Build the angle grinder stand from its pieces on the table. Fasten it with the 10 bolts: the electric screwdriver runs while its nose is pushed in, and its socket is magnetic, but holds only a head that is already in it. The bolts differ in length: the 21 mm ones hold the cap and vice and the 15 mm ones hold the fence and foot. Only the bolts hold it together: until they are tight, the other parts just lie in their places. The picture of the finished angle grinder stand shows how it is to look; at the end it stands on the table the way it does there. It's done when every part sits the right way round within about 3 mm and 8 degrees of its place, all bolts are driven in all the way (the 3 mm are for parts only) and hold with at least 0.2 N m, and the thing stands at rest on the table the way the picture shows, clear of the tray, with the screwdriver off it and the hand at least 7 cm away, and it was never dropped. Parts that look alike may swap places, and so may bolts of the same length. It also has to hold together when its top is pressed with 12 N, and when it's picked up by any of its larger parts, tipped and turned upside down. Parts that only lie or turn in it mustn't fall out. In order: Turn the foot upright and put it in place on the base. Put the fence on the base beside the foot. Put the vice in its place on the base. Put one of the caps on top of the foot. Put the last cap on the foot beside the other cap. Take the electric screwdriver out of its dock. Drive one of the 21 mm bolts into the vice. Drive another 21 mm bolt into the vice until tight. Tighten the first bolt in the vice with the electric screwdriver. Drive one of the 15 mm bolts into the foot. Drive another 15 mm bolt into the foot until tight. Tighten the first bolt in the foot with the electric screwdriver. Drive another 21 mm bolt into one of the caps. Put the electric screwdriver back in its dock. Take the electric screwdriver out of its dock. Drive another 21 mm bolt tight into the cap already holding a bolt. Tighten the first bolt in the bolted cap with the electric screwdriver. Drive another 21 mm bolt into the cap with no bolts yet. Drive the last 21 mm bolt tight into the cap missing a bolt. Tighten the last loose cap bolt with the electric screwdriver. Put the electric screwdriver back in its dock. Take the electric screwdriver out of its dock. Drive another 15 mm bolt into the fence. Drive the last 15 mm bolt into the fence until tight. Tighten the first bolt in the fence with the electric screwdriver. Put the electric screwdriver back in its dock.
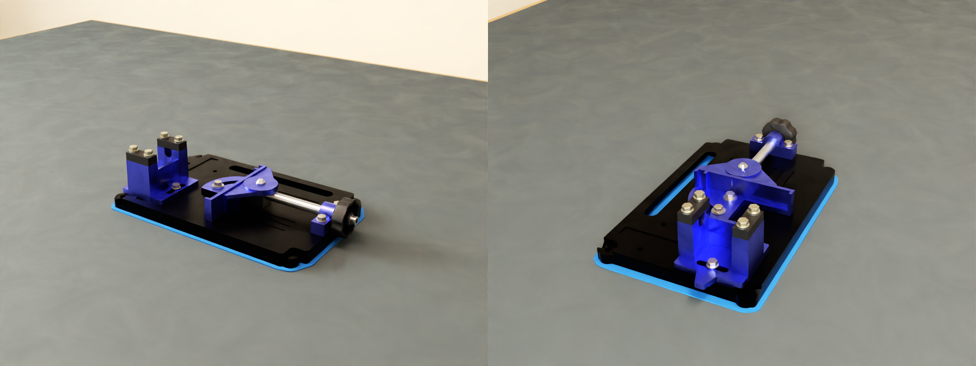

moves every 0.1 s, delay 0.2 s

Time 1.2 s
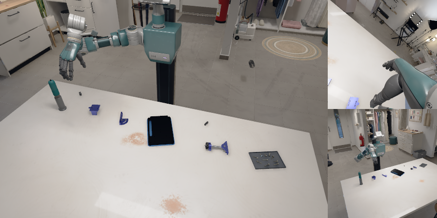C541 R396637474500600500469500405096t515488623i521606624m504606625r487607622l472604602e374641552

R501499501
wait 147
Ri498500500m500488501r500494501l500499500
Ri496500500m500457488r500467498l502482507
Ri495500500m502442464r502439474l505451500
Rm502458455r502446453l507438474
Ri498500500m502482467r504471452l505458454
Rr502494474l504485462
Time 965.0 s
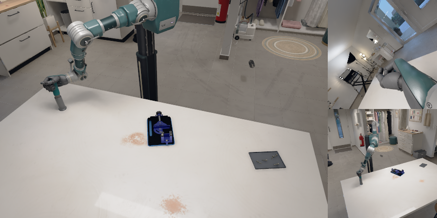C541 R339670485480503402402498520000t536565601i520538568m505535570r490531568l476534571e403601502

R501477499m500509488r499512482
R501471499i500507491l502508473
R501466499m500509487l503508474
R502462499t498501500
R503462499r499512482
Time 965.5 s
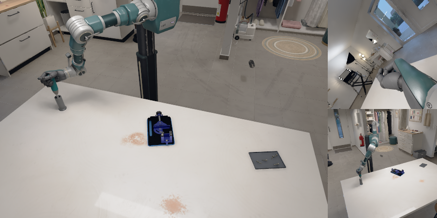C541 R339658485479504402402499521000t535565602i520539567m506535570r491530568l477533570e406592498

R503464499
R502470499l502509474
R501477500
R501484501t498501499l502509474
R501491501
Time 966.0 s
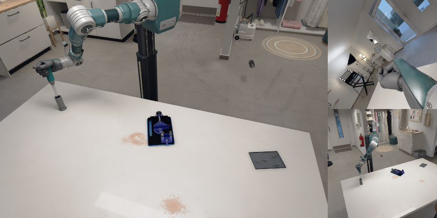C541 R340643484479503402402499521000t535565602i520539567m506535570r491530568l478533570e412581494

Rm500508487
hold
hold
hold
Rr499512482
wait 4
Ri500506491
Rt497501500m499508487
hold
hold
Rl501509474
Rt498502499
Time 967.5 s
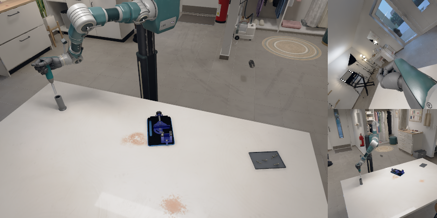C541 R339641484479503402402499521000t534565602i520539567m505535570r491530567l478532570e413580494

hold
R501499500501500500500
Ri500506490l501509474
hold
Rt499502499l500508474
hold
Rl501507476
Rl501507476
hold
hold
Rl501508477
Rl501508476
hold
hold
Rl502508477
Rl502508476
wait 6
Rt498502498
hold
hold
hold
Rr500513482
Rt498501500m500508487
hold
hold
hold
Rr499513482
hold
hold
hold
Rt499502500
Rr498512482
hold
hold
Rt499502498
hold
hold
hold
hold
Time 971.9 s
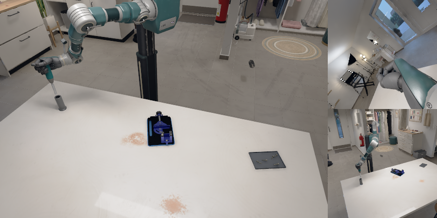C541 R339641484479503402402499521000t535565602i520539567m506535570r491530567l478531569e413580494

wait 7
Rr499513482
hold
hold
hold
hold
hold
hold
Rm499508486
hold
hold
Rt498501498
hold
hold
Rt499501500
hold
hold
hold
Rt499501500
Rr499513483
Rm500509487
hold
hold
hold
hold
Ri499506490
hold
hold
hold
hold
hold
Rt499502499
hold
hold
Ri500506490
hold
hold
hold
hold
hold
R501497501m499509487
R501493501
R501489501
R501486501
R501487501
R501491501
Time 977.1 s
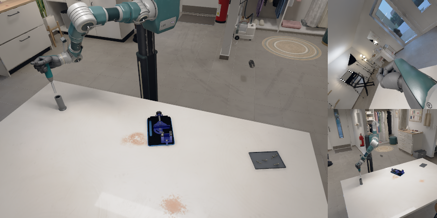C541 R339638485479503402402499521000t535565602i520539567m505535570r491530567l478531569e414578493

hold
hold
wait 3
B501501500
B506504500
B513508500
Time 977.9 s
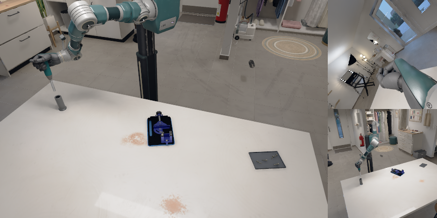C541 R339636485479503402402499521000t535565602i520539567m505535570r491530567l478531569e415577492

B520512500
B527516500
R503498499 B533520500
B539524500
B544527500
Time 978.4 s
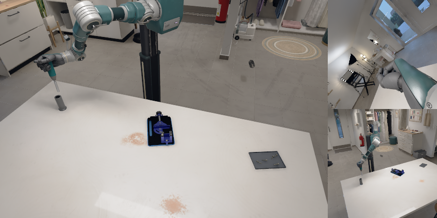C541 R349636482479503402402499521000t535565602i520539567m505535570r491530567l478531569e427576489

B549530500
B554533500
B558535500
Rm500509487 B561537500
B563538500
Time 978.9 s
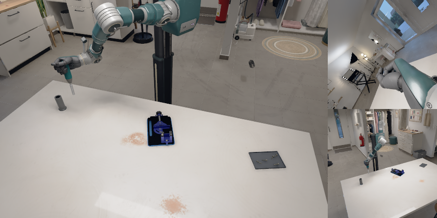C541 R376636475479503402402499521000t535565602i520539567m505535570r491530567l478531569e455576481

B565540500
B566540500
B566540500
B565540501
B563539500
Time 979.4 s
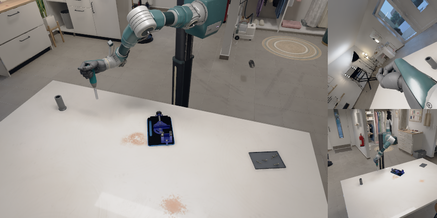C541 R413636464479503402402499521000t535565602i520539567m506535570r491530567l478531569e492577471

B562538500
B559536500
B556534500
Rr499512482 B551532500
B547529500
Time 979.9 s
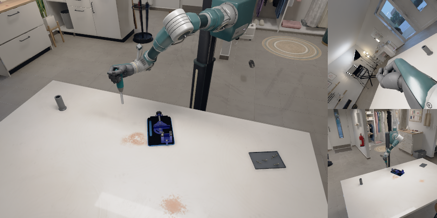C541 R449636454479503402402499521000t535565602i520539567m506535570r491530567l478531569e527577462

B542526500
B536522500
B530518500
B523514500
B517510500
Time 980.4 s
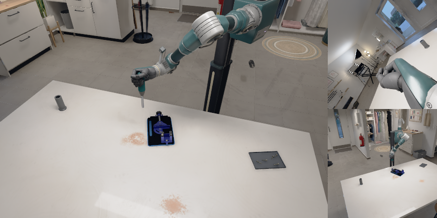C541 R474636447479503402402499521000t535565602i520539567m506535570r491530567l478531569e550577455

B510506500
hold
hold
hold
hold
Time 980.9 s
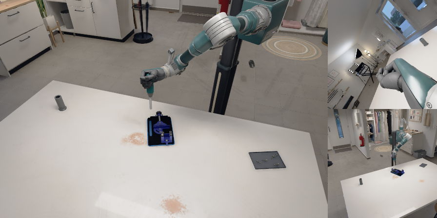C541 R481636445479503402402499521000t535565602i520539567m506535570r491530567l478531569e556577454

hold
hold
hold
hold
Rt500501499
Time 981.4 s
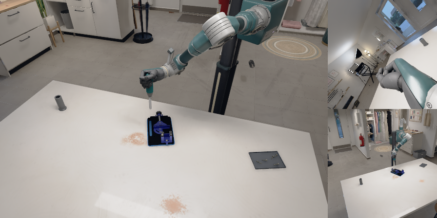C541 R480636446479503402402499521000t535565602i520539567m506535570r491530567l478531569e556577454

hold
hold
hold
Rt499501500
hold
hold
hold
hold
Rr498513483
hold
Rt498501499
hold
hold
hold
Rm499509487r499513483
hold
hold
hold
Rt499502500
hold
hold
hold
Rt499502498
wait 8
Rm500509487
hold
R501497501
R501492501
R501486501
R501483501500500498500
R502485501499500495500
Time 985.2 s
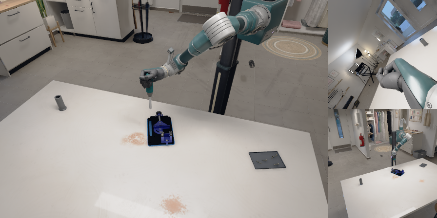C541 R480634446479503402402499521000t535566602i520539567m506535570r491530567l478531569e557575453

R503492500496500489500t498501499r499513483
R505499499494501484500i500506489
R508506499494501481500
R511508498494501481500
R514509498493502481500
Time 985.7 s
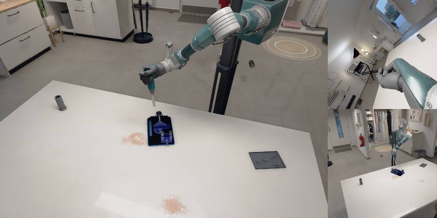C541 R481630446478500402404517522000t535565601i520538567m506535570r491530567l478531569e560570452

R516509497493502481500i500506490
R518510497493502481500
R519510496493502481500t499501500
R521511496493502481500
R522511495493502481500
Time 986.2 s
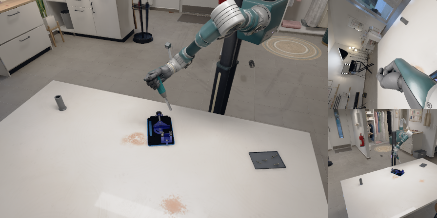C541 R488636444474495404416550520000t535565601i520538567m506535570r491530567l478531569e563564453

R523512495493503481500
R525512495493503482500
R526512495493503482500t499502499
R527513495493503481500
R527513495493504481500
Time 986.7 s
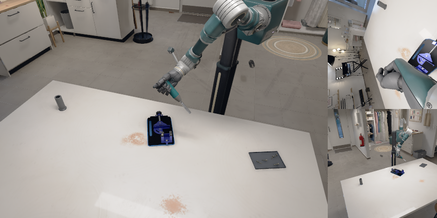C541 R499642441467491406437576515000t535565602i520538567m506535570r491530567l478531569e564558455

R528514495493504481500
R530513494493504481500
R531512493493504481500
R531512493493504481500
R531513493493504481500
